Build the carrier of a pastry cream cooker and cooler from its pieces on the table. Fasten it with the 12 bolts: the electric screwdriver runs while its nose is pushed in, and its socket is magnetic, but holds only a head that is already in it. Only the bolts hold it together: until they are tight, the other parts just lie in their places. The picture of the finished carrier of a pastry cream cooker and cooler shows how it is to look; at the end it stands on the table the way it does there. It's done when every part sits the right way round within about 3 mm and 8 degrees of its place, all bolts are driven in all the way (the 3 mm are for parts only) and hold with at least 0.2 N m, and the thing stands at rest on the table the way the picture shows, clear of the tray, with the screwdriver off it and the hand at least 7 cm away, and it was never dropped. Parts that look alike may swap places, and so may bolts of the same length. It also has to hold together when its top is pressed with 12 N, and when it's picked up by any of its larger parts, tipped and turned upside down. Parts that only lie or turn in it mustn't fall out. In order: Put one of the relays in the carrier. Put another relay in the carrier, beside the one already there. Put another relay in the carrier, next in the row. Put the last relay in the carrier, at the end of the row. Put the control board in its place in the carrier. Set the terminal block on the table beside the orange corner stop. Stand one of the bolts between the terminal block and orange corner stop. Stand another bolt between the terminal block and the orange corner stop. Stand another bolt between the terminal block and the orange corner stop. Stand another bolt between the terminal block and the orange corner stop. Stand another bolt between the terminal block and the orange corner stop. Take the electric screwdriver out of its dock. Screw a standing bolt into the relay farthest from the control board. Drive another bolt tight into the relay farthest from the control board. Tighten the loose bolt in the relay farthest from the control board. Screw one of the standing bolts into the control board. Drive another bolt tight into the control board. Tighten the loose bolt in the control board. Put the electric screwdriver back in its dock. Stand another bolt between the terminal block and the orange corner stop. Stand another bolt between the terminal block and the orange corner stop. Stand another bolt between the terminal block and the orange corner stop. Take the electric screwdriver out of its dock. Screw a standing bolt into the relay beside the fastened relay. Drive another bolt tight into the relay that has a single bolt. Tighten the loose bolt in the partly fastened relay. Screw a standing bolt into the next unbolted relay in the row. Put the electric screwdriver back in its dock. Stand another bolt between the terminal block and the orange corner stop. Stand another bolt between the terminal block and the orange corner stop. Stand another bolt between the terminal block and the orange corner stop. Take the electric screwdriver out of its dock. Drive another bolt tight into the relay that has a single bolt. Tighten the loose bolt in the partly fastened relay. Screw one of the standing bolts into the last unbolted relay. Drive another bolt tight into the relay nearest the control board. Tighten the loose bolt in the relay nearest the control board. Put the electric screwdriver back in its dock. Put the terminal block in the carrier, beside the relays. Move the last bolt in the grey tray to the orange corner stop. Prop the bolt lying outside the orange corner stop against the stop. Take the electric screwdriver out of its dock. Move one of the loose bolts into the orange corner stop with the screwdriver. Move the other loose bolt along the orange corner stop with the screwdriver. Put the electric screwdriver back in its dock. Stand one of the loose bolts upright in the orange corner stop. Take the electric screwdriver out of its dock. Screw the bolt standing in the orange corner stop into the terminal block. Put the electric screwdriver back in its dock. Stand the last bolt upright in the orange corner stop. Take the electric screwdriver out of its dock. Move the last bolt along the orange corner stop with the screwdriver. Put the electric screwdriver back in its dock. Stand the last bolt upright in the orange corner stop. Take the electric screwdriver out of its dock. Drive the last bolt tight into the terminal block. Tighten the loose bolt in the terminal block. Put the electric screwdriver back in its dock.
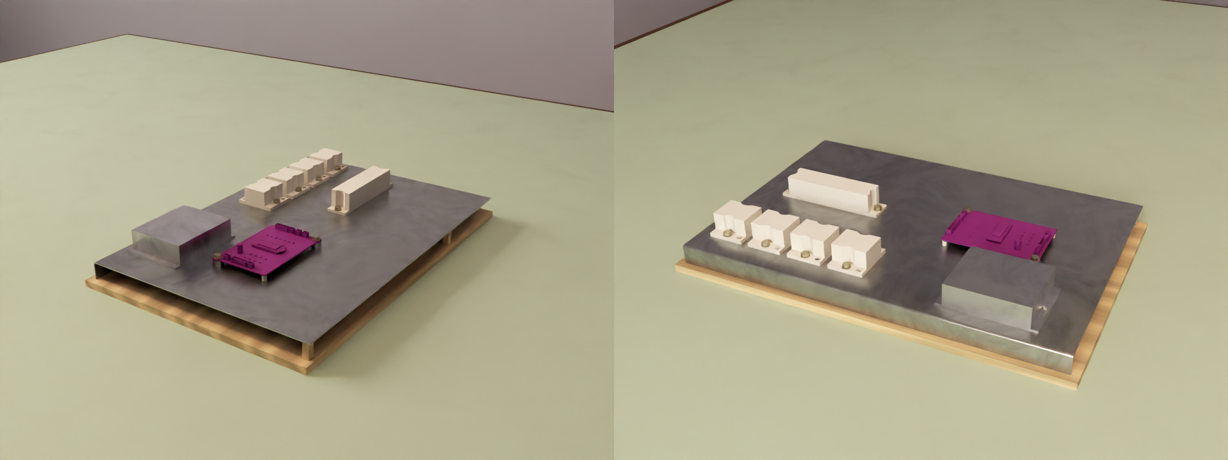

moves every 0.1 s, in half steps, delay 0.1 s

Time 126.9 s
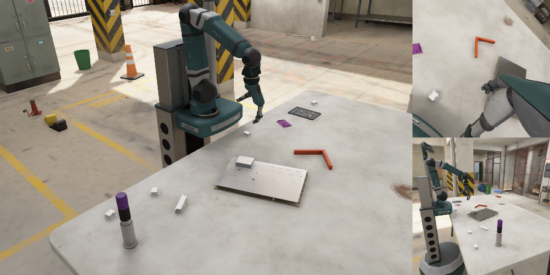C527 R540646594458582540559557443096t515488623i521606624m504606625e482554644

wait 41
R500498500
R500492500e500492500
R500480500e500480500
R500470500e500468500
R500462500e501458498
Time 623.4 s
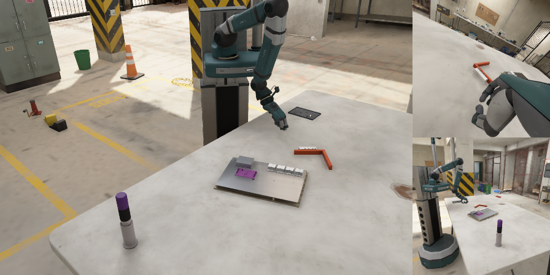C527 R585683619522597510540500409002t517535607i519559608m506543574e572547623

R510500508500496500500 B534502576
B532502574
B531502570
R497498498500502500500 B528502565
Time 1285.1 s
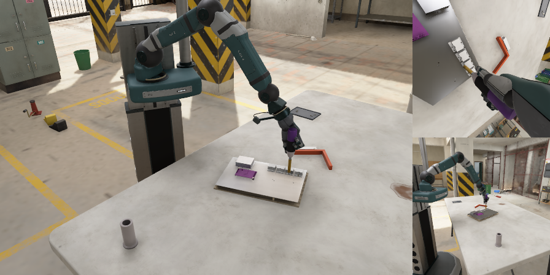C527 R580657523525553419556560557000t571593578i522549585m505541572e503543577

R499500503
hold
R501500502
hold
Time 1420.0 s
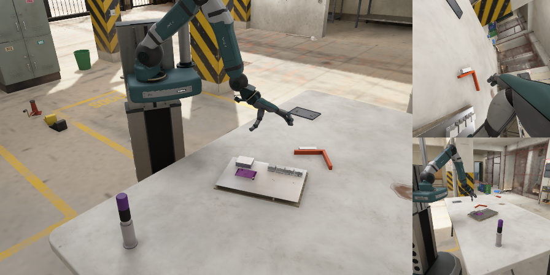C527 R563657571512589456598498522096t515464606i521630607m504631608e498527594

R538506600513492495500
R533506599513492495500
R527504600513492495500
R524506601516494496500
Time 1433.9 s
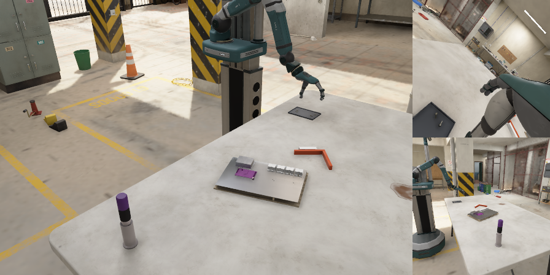C527 R630664668516597485571478433096t515484621i521596625m504596625e572539718

Rt500511502
Rt500509501
Rt500507500
Rt500504501i500498500m500498500
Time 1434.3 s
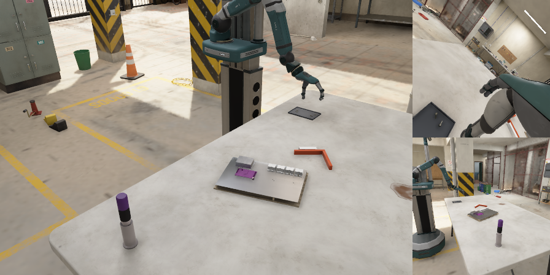C527 R630664668516597485571478433083t515497624i521594625m505595625e572539718

Rt500502500i500501500m499500500
Ri500501500
Rm500501500
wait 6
Rt500502500i500498501m500499500
Rt501514499i498488502m500487498
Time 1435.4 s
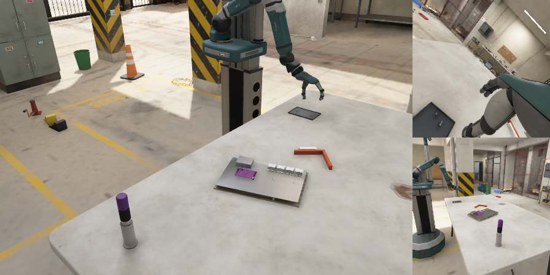C527 R630664668516597485571478433080t515499624i521594625m504595625e572539718

Rt504536484i496475503m500465485
Rt505542464i497461500m501456466
Rt505531461i498469498m502463455
Ri500475496m502482464
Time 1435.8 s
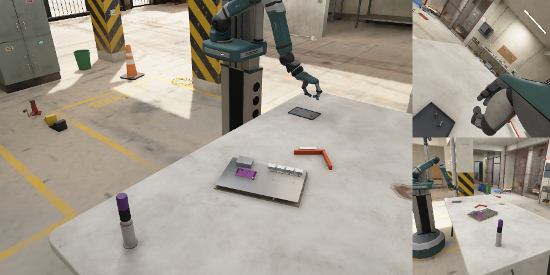C527 R630664668516597485571478433006t519539603i517565628m505554602e572539718

Rt501502485i500490498
Ri501493498
Ri500498499
Rm500500499
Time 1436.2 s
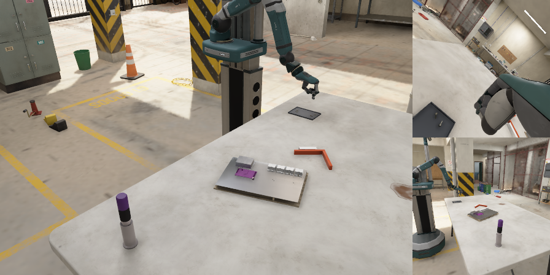C527 R630664668516597485571478433000t521544581i518547624m506544575e572539718

Rt500500499
Ri500502501
R499514504499500499500i500502501
R499542510496498496500
R499566516494498495500
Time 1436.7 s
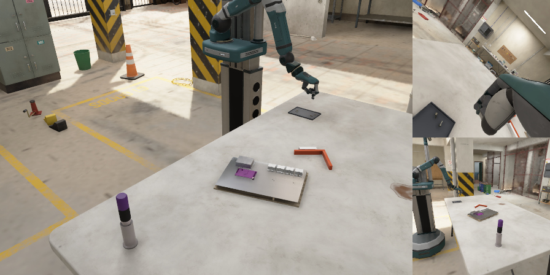C527 R630666668517597484571477434000t521544580i518547624m506544574e573543717

R499580518494498492500
R501574517494498492500
R501556514494498495500
R500534508
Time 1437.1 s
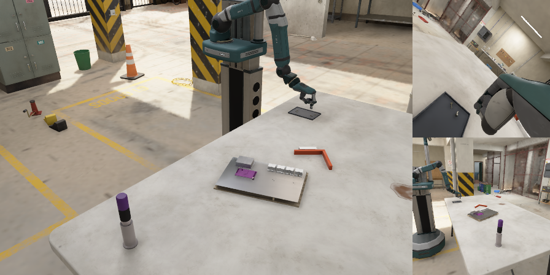C527 R631681671521596480571471436000t521544580i518548625m506544574e578554714

R500514503
hold
hold
hold
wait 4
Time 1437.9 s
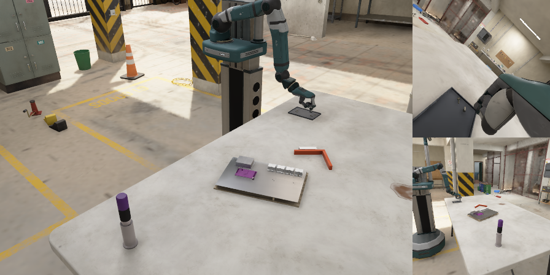C527 R631685672523595479571469436000t521544580i518548625m506544574e580558713

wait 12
R499510501
R497522503
R497526503
R500522503
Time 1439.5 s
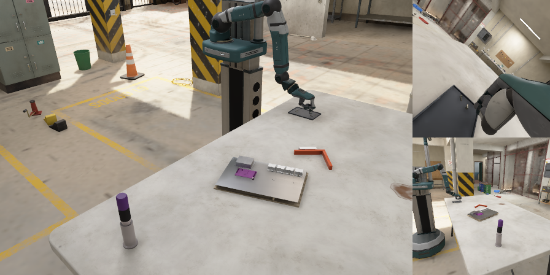C527 R630689672522595479571470436000t521544580i518548625m506544574e580562712

R501512501
R500508503
R502504504500500500500
R503502506500498500500
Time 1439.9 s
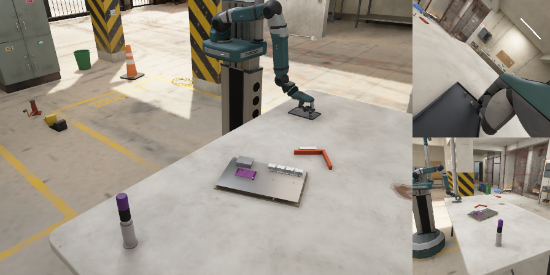C527 R631691673523595480571470437000t521544580i518548625m506544574e581564712

R503500508
R502500507
R500500506
R502500507
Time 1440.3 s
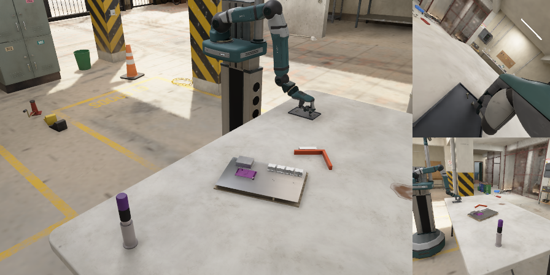C527 R631691674523595480572470437000t521544580i518548625m506544574e582564712

R502500507500498500500
R502500507
R503500506
R503500506
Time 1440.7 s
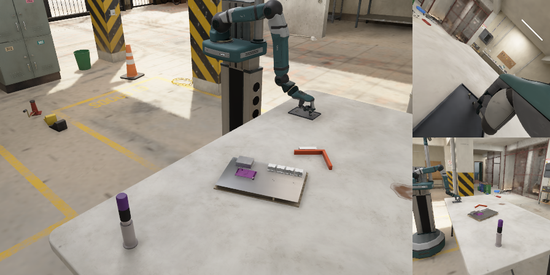C527 R631691676523595480572470438000t521544580i518548625m506544574e582564713

R506500505500498500500
R506498505
R503492503
R500484500
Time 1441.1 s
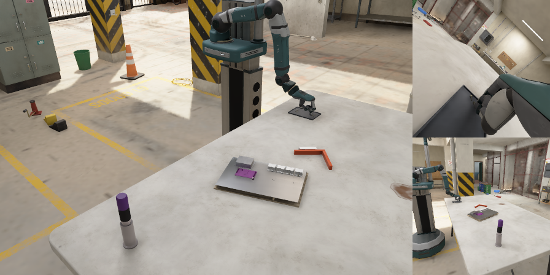C527 R633691676523595480573470439000t521544580i518548625m506544574e583563714

R500476500
R501472501
R501480501
hold
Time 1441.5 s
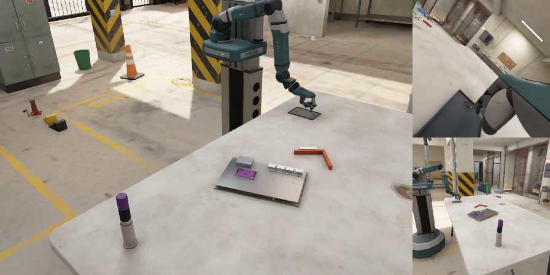C527 R633686676523595480573469439000t521544580i518548625m506544574e582559715

R500498500
hold
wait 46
R493498496
R472492483500506500500
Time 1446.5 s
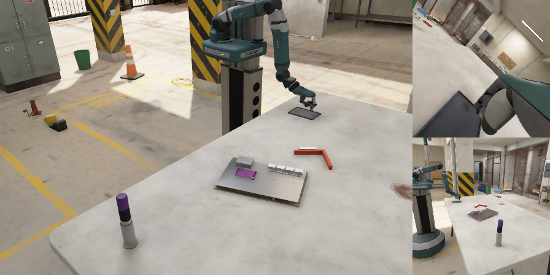C527 R633686676523595480573470439000t521544580i518548625m506544574e581558715

R448486468500512500500
R427482455501516501500
R416480447501520501500
R411480446501520501500
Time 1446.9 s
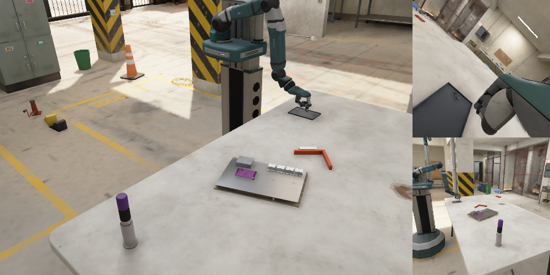C527 R620682669521595479567470432000t521544580i518548625m506544574e574554709

R410482450501520501500
R407482453501522501500
R403482455503522503500
R401480457503522503500
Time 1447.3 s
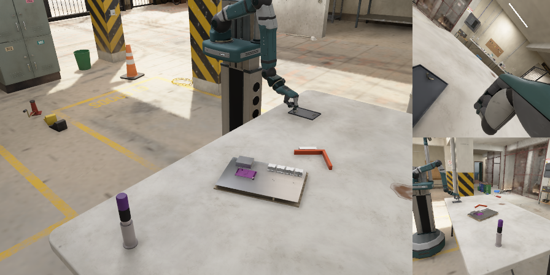C527 R604679660517596477556471423000t521544580i518548625m506544574e566550705

R401480460501522501500
R401480463500522503500
R401480463501522501500
R398480466503522503500
